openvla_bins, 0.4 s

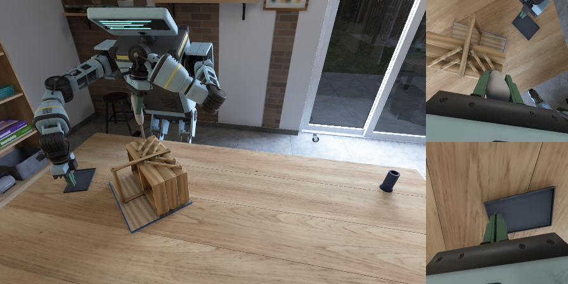R -599 175 978, 0 84 54, -16 -54 83, 2. L -302 -129 907, -20 89 40, -61 -43 67, 33. Base. Camera 1468, 0 -84 -54

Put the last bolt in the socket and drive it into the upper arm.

128 128 128 128 128 128 10 128 130 130 128 128 128 0 128 128 128
